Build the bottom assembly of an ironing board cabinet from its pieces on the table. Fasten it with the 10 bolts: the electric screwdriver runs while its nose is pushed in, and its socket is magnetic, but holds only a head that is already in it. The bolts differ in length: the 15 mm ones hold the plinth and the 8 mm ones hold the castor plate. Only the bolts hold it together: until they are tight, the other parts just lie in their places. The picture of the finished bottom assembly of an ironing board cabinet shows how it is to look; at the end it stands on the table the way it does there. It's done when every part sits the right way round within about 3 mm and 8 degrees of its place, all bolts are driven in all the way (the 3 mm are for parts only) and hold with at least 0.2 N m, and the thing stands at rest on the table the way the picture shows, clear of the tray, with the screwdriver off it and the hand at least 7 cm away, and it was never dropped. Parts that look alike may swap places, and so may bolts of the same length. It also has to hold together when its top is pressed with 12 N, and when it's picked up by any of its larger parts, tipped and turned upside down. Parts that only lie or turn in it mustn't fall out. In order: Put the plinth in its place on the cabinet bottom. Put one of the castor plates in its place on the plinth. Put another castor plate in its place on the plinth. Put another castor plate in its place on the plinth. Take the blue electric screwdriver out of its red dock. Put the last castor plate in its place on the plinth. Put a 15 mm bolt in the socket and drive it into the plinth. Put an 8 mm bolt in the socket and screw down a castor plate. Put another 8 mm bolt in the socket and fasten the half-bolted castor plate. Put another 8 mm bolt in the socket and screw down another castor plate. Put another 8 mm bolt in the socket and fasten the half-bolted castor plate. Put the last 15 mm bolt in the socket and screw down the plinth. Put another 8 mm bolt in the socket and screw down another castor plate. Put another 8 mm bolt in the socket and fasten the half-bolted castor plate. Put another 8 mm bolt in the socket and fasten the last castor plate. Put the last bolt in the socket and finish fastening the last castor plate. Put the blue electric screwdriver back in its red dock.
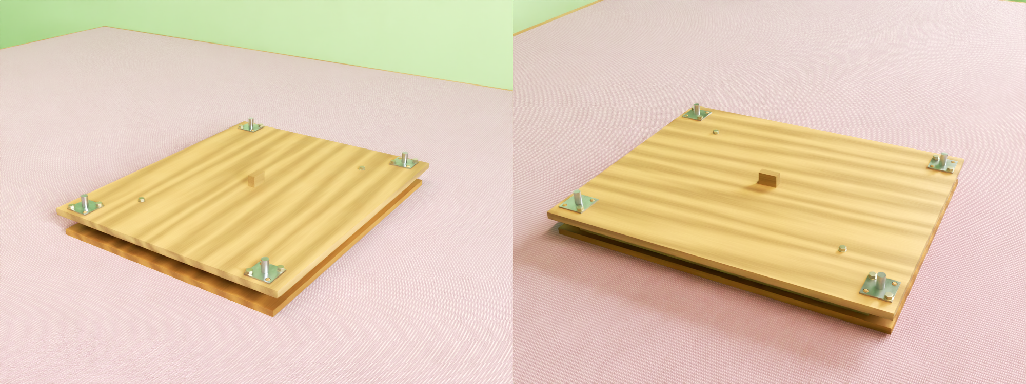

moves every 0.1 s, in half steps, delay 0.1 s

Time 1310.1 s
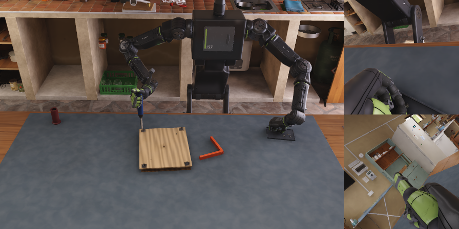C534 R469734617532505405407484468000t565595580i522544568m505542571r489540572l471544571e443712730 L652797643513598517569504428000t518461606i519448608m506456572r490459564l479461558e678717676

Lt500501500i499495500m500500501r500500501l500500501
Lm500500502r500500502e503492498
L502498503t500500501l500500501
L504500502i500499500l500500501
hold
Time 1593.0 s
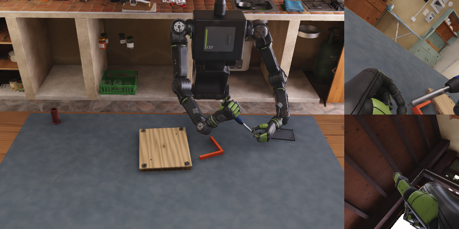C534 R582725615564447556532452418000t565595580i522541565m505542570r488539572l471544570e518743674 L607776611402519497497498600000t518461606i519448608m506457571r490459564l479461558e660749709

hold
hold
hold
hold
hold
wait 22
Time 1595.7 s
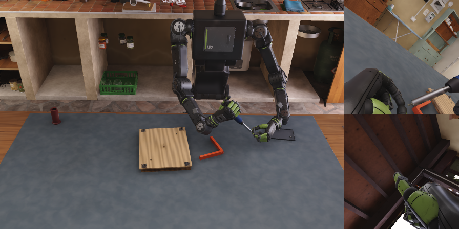C534 R582725615564447556532452418000t565595580i522541565m505542570r488539572l471544570e518743674 L607776611402519497497498600000t518461606i519448608m506457571r490459564l479461558e660749709

hold
hold
hold
hold
hold
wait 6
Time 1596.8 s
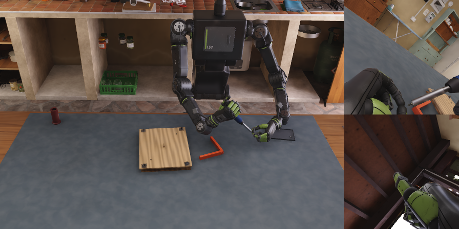C534 R582725615564447556532452418000t565595580i522541565m505542570r488539572l471544570e518743674 L607776611402519497497498600000t518461606i519448608m506457571r490459564l479461558e660749709

hold
hold
hold
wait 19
R495494503
R492490502
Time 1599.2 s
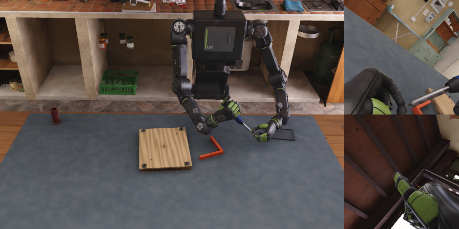C534 R582725615564447556532452418000t565595580i522541565m505542570r488539572l471544570e518743674 L607776611402519497497498600000t518461606i519448608m506457571r490459564l479461558e660749709

R483488499500502500500e497506507
R474486495501506502500
R463484492501510506500e478516521
R452484490502514508500
R443486483505518509500
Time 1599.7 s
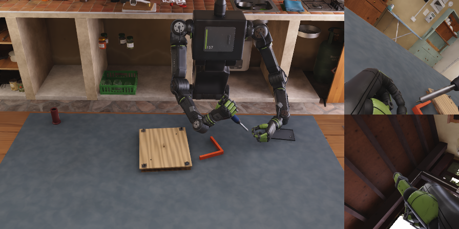C534 R576722614568448552529454416000t565595580i522541565m505542570r488539572l471544570e513746679 L607776611402519497497498600000t518461606i519448608m506457571r490459564l479461558e660749709

R437488478507522512500
R433490475508524514500
R432492473507526512500
R431492472506526513500
R433490471507526515500e463502520
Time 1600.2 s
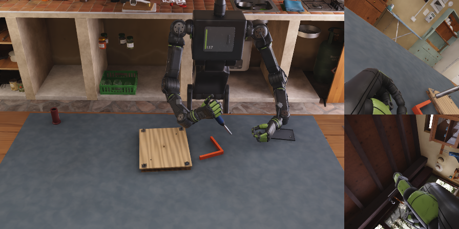C534 R560720606583454532514462409000t565595580i522541565m505542570r488539572l471544570e499749685 L607776611402519497497498600000t518461606i519448608m506457571r490459564l479461558e660749709

R434490468508526514500e476504519
R434492468508526514500e487504517
R432494466508526514500
R434494465508526514500
R435496462507526515500 L496498500t500501500i500499500m500499501
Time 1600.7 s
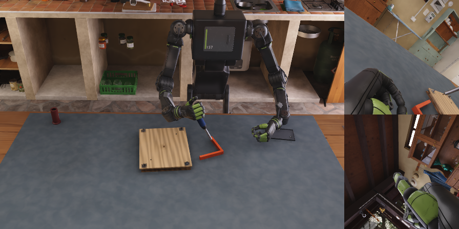C534 R542720595593465507496471404000t565595580i522541565m505541570r488539572l471544570e493749690 L607776611402519497497498600000t518461606i519448608m506457571r490459564l479461558e660749709

R434496461507526515500 L492498498t500502500i500497500m500500502r500501501l500500501
R434496461508528514500 L480494494499500498500i499495500m500500502r500500502l500500502
R434496461508528514500 L464486487t499502500m500500502r500500502
R433498459507526515500 L445476480500500496500t500501500
R432500455507526515500e462476488 L431470474500498496500
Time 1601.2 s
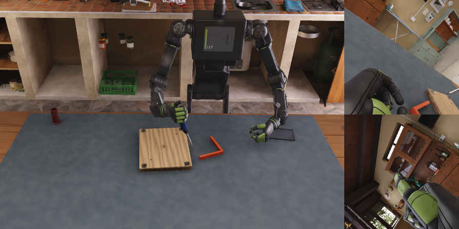C534 R524720583596477481476476406000t565595580i522541565m505541570r488539572l471544570e484745689 L601775609402520497497499600000t517463606i518443608m507457574r490459566l479461560e658750706

R430500451509526515500 L419464467500498496500
R430500451509526515500 L414462466500500496500
R430500451509528515500 L414458466499500494500
R432504450509528515500 L414458466499498494500e493480434
R432508450508526516500 L414456466500498496500
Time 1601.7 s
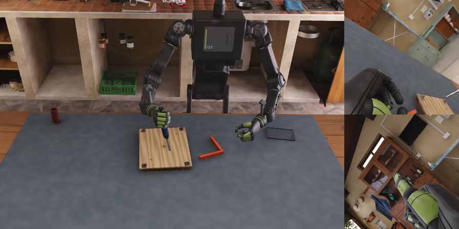C534 R504722569590492457456479413000t565595580i522541565m505541570r488539572l471544570e476738684 L578766599403525496496499600000t518463606i518442608m507457574r490459566l479461560e655747693

R432514450507526515500 L415458465500500496500
R436522453508526514500 L413460464499500494500
R444528459508522514500 L412460467500500493500
R457534468507518512500 L415460468501498495500
R469534477505514509500 L419462467500498496500
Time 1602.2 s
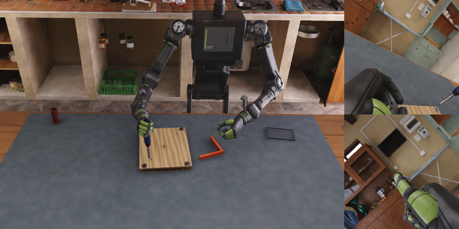C534 R488728556580505440442478421000t565595580i522541565m505541570r488539572l471544570e477734678 L556756590405530496496500600000t518463606i518442608m507457574r490459566l479461560e646744679

R482528485503510505500 L431468472500498496500
R491520494502506503500 L447472478
R500512500 L466480486501500497500
R504506502 L480486494499500498500
R504500502502500503500 L492492498
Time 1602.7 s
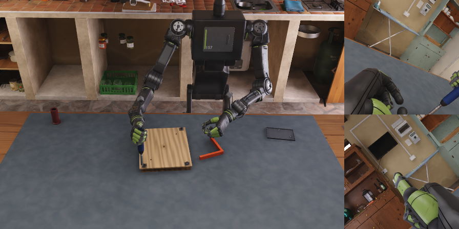C534 R482736551575509434437478426000t565595580i522541565m505541570r488539572l471544570e481733674 L538749583406533496496500600000t518463606i518442608m507457574r490459566l479461560e628741671

hold
hold
hold
hold
hold
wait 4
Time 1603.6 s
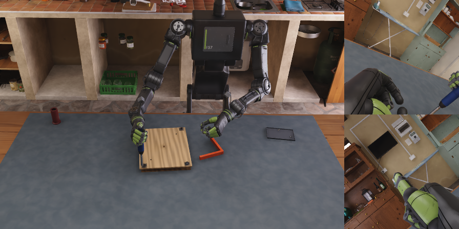C534 R482737551575510434437477426000t565595580i522541565m505542570r488539572l471544570e481733674 L538748583406533495495500600000t518463606i518442608m507457574r490459566l479461560e627741671

hold
hold
hold
hold
hold
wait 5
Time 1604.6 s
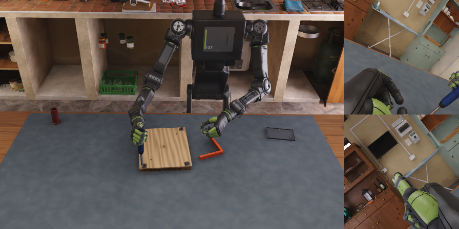C534 R482737551575510434437477426000t565595580i522541565m505542570r488539572l471544570e481733674 L538748582406533495495500600000t518463606i518442608m507457574r490459566l479461560e627741671

hold
hold
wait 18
R502498503
R503500505
R505500504
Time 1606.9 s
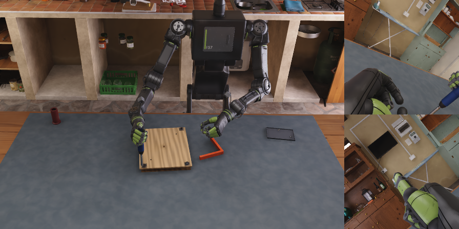C534 R482737551575510434437477426000t565595580i522541565m505542570r488539572l471544570e481733674 L538748583406533495495500600000t518463606i518442608m507457574r490459566l479461560e627741671

R504498502
R501498502
R501498502
hold
R502498503
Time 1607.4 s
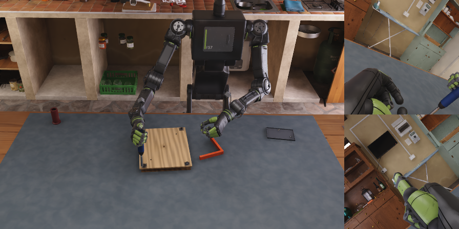C534 R482738551575510434437477426000t565595580i522541565m505541570r488539572l471544570e482733673 L538748582406533495495500600000t518463606i518442608m507457574r490459566l479461560e627741671

hold
R502500503
hold
hold
hold
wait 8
